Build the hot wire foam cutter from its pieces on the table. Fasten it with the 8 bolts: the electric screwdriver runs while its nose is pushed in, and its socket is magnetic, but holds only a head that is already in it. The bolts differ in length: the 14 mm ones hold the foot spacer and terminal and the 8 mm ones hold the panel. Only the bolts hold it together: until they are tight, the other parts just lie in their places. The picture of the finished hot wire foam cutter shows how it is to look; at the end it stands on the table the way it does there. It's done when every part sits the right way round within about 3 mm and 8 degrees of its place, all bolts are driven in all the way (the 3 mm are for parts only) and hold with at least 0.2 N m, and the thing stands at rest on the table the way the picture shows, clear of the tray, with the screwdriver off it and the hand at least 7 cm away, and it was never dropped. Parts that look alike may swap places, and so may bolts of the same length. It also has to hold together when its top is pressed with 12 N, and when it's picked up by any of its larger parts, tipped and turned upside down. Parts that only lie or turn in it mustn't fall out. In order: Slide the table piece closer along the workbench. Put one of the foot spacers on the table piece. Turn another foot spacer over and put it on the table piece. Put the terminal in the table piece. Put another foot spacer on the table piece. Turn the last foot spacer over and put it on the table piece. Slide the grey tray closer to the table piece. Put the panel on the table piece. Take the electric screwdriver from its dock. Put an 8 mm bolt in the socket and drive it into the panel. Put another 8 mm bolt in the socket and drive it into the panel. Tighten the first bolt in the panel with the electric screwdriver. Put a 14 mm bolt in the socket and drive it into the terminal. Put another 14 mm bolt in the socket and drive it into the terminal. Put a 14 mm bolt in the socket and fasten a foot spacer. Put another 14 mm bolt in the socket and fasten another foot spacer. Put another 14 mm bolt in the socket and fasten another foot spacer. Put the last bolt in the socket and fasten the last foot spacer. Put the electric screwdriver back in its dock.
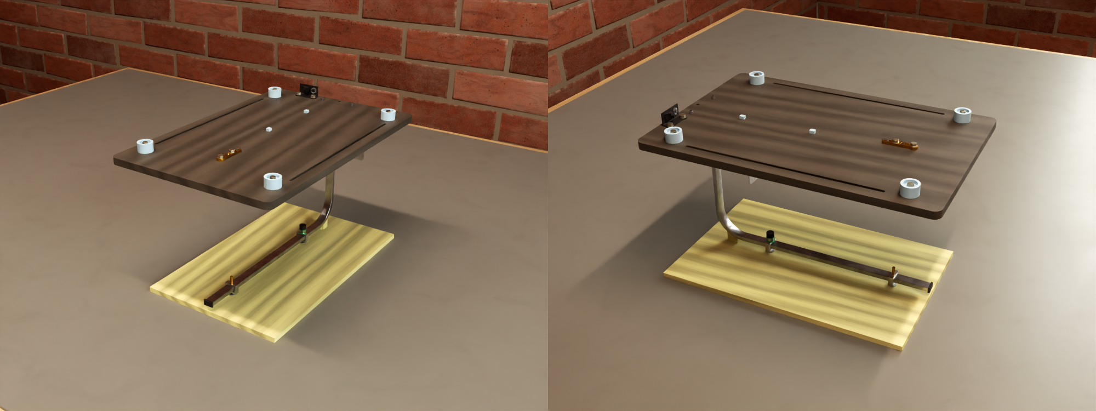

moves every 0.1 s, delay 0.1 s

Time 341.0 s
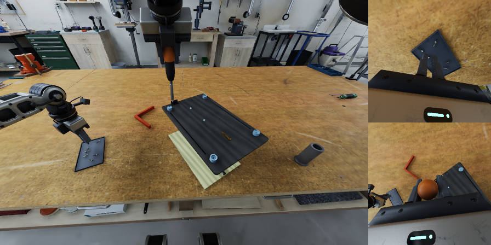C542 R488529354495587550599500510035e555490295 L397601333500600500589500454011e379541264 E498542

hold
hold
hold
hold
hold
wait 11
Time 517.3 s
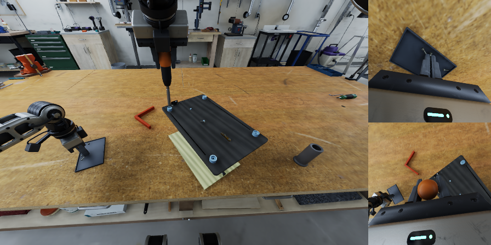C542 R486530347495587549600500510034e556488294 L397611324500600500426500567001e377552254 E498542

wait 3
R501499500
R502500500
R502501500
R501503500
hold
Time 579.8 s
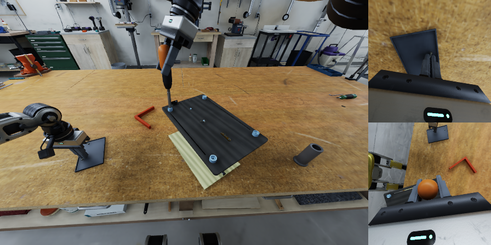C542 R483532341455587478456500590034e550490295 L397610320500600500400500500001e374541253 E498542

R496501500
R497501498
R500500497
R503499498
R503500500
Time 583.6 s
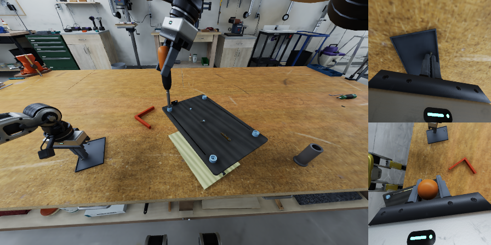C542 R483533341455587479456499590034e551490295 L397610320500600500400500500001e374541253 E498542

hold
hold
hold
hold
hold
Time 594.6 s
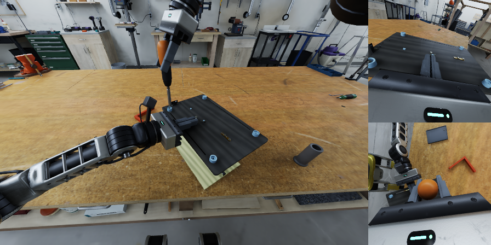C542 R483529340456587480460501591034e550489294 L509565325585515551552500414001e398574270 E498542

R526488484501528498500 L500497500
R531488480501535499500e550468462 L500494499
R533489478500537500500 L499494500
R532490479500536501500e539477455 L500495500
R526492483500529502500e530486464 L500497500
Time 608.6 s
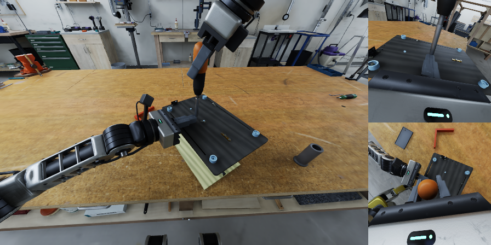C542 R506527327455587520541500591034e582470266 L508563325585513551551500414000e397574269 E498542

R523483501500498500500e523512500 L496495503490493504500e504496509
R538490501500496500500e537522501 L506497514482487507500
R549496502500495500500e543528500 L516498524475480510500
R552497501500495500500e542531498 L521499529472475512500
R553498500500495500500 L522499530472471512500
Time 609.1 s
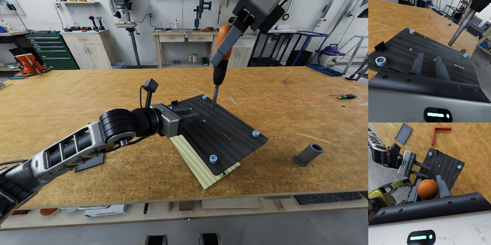C542 R520521327454587518536500593034e596478266 L508561329573535559567486427030e406572278 E498542

R554498500500495500500e533531493 L522499530473469512500
R552498500500496500500 L521499527476468512500e571456537
R549498501500496499500 L520498525480468511500e560442529
R544497501500496499500 L518497523484470511500e553437518
R539497500500496500500e513517496 L515496520487473510500e549442508
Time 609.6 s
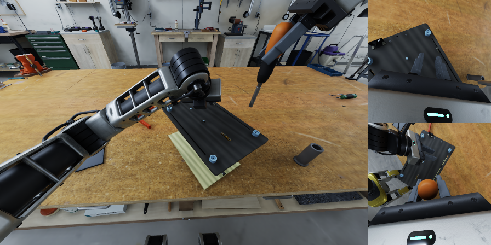C542 R548520327453587514528500596034e612492261 L520560344526575561597481483030e443553301 E498542

R536498500500496500500 L513496518490475509500e548449499
R533499500500497500500e509516498 L511497516492477508500e548458492
R528497500500497500500 L510497514494481506500e547466486
R521499500 L507498510496486505500
R510499501 L503499506498493502500
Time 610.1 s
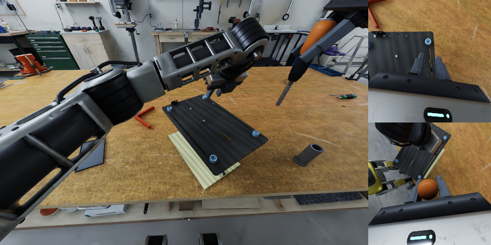C542 R567519327452587511522500598034e617500260 L527558354487586549596498529030e470527299 E498542

hold
hold
hold
hold
hold
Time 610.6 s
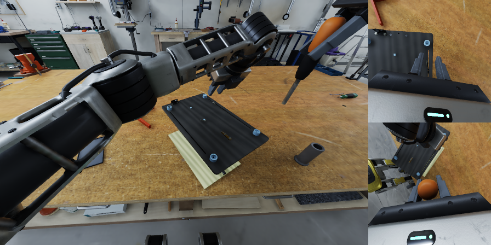C542 R570518328452587510522500598034e617500260 L528557355483587547594500535030e475524297 E498542

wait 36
L500501499500500500497
L500505498500499500500
L500510498500498500497
L499515498500497500500
L499516498500497500497
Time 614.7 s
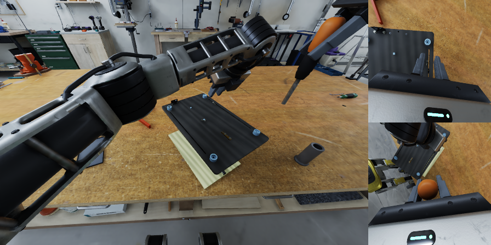C542 R570518328452587510522500598034e617500260 L528559355482587547593500536024e475526297 E498542

L499513498
L500510498500499500497
L500507499
L500504500
hold
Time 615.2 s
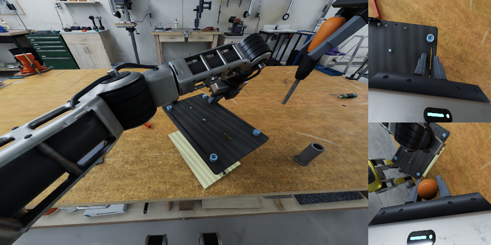C542 R570518328452587510522500598034e617500260 L528565354481587546592500539018e474529297 E498542

L500501500500500500497
hold
L500501500500500500497
hold
L500501500500500500497
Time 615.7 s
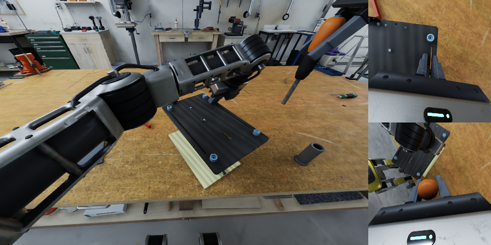C542 R570518328452587510522500598034e617500260 L528565354480587546592500539012e474529297 E498542

hold
L500501500500500500497
hold
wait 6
L499501500
L496500498
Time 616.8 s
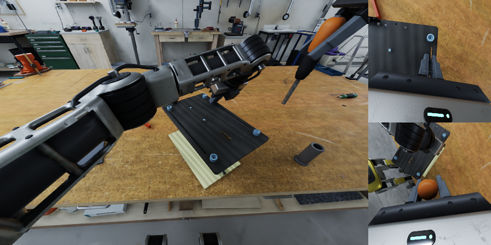C542 R570518328452587510522500598034e617500260 L528565354480586546592500539006e474529297 E498542

L491500494e486498506
L487500490
L484499488e475497508
L482500487e474494508
Re499501500 L481500487e474491506
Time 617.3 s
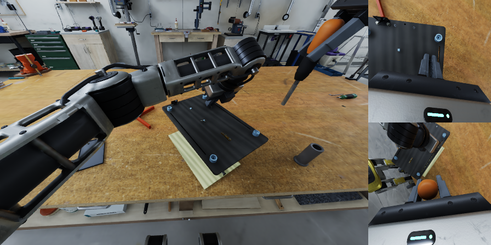C542 R570519328452587510522500598034e617500260 L523566350481586546592500539006e466529300 E498542

R500499499 L482500487e476489505
L484501488
L488501492499500500500e485495502
L492502494499500500508
hold
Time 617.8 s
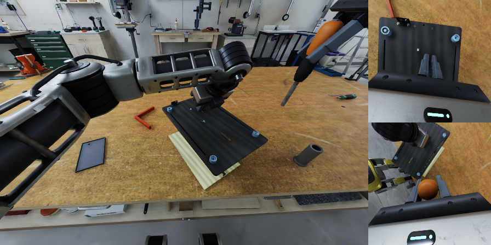C542 R570519328452587510522500598034e618501260 L514566344481586547592500539006e455526303 E498542

hold
hold
hold
hold
hold
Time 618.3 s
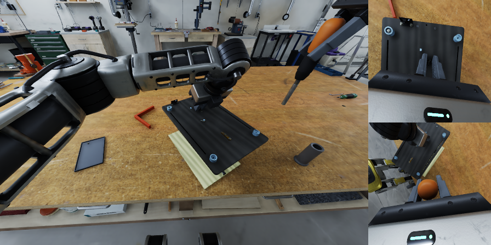C542 R570518328452587510522500598034e617500260 L513566343481587546592500539014e454525303 E498542

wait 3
L500498501
L500495500499500500495
L501491498495500498500e500492499
L502488496489500495500e499487499
L503487494480500491500
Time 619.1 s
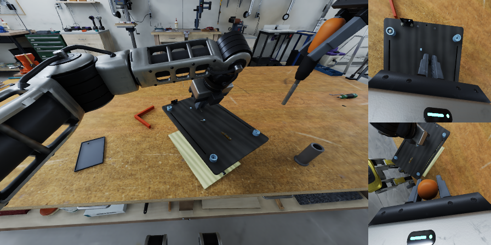C542 R570518328452587510522500598034e617500260 L514563343482589541592500539008e454523303 E498542

L504489491472500488500e502496499
L504492490473500489500e503495498
L503492492480500491500
L502495495488500494500
hold
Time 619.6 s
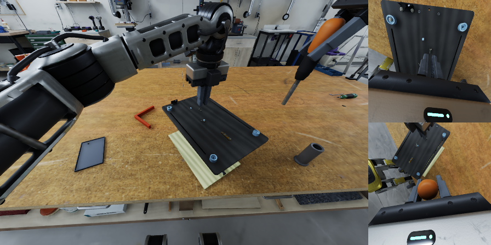C542 R570518328452587510522500598034e617500260 L515558338499600502592500539008e455520302 E498542

hold
hold
hold
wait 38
L500504500500499500500
L500509500500497500500
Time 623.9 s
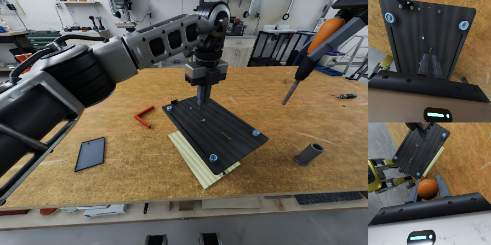C542 R570518328452587510522500598034e617500260 L515558338500600500592500539008e455521302 E498542

L500513501500495500500
L500515501500495500500
L500514500500497501500
L500512500
L500508500
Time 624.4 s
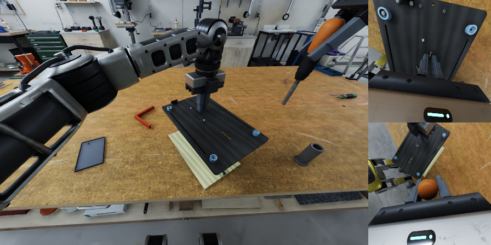C542 R570518328452587510522500598034e617500259 L516565339500600500589501545008e455524303 E498542

L500506500
hold
L500502500
L500502500500500500492
hold
hold
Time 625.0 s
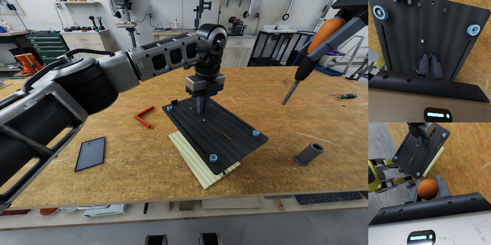C542 R570518328452587511522500598034e617500260 L516567339500600500589500545001e454525303 E498542

hold
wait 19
L499498500
L499493500
L499486499501502498500
R499499500 L500483497503506495500
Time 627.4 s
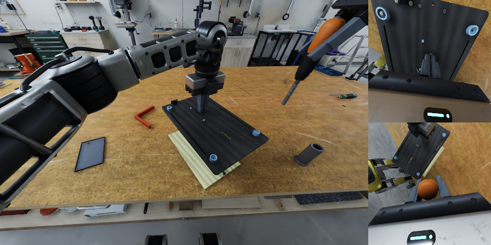C542 R570519328452587510522500598034e617500259 L515565339500600500589500545001e454524303 E498542

R492499500 L498486496508513489500
R482499500500501500500 L497491493513521484500
R468500499500503500500 L495496490518527481500
R457500498500504500500 L496497489522529481500
R451501498500504500500 L496497489526529482500
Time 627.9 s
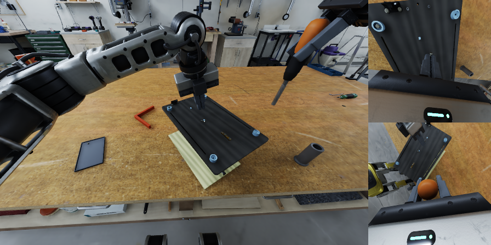C542 R560519327452587512524500597034e616499261 L514560335528594518595470509001e436527303 E498542

R449500499500505500500 L495496488528528483500
R448500499500505500500 L495496488530526484500
R448500499500505500500e477480511 L495498489533523486500
R448501499500505500500 L496501490535520487500
R448500500501505500500 L497503490536518488500
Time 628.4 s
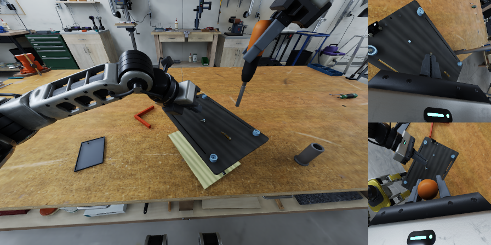C542 R532519327454587516533500594034e607490267 L511558330566563541573460445001e409541295 E498542

R448499499501504500500 L497504491537515489500
R450500499500504501500 L496505492538512490500
R459500499500504501500 L497505493532509492500
R471500500500503500500 L497504494523505495500
R485499500 L499502497512502497500e498519485
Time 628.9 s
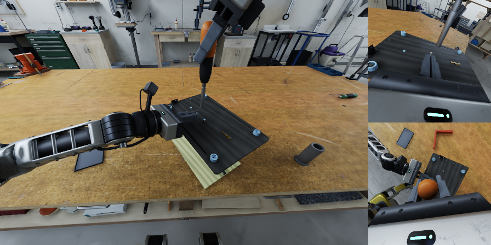C542 R507520326455587520540500592034e592480274 L510560325584520550552495415001e396559279 E498542

L500500499
hold
L500500500500500500500
hold
hold
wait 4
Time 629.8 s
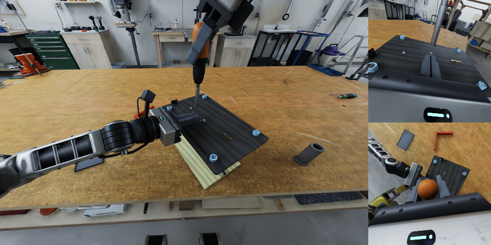C542 R505520327455587520541500591034e588479275 L509561325585515551552500414001e395564275 E498542

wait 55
R500503499
R500507499
R500509499
R500508499
R501507499 L500499500
R501506500
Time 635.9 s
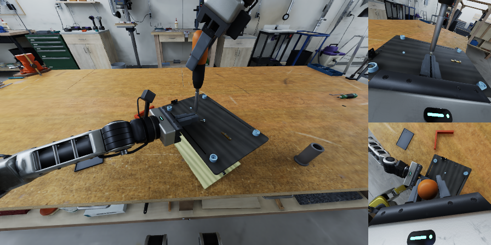C542 R505523326455587520541500591034e589480275 L509561325585515551552500414001e395564275 E498542

R500504501
R500503502
R499502500
R498501499
R499501497
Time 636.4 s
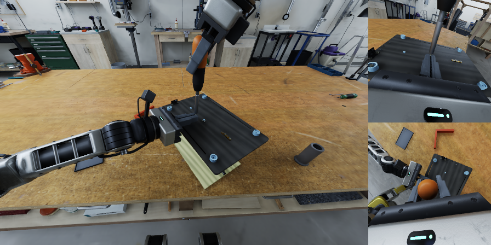C542 R505525327455587520541500591034e589480275 L509561325584516551552499414001e395564275 E498542

R500501497
R502502498
R503502500
R501502502
R499502503
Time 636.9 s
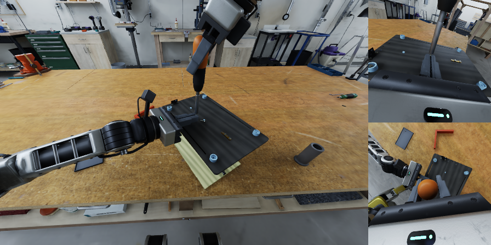C542 R505525326455587520541500591034e590480275 L509561325585516551551500414001e395564275 E498542

R498503501
R499505499
R500507498
R500507499
R500507500 L501497500502500497500
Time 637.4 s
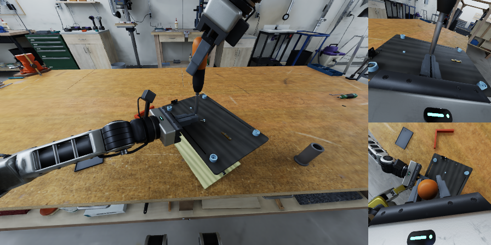C542 R505526326455587520541500591034e590481275 L509561325585516551552499414001e395564275 E498542

L501497500504500495500e503515492
L501498500504501493500
L500498500505500493500e505522487
L500498500505500493500
L500498500504500493500
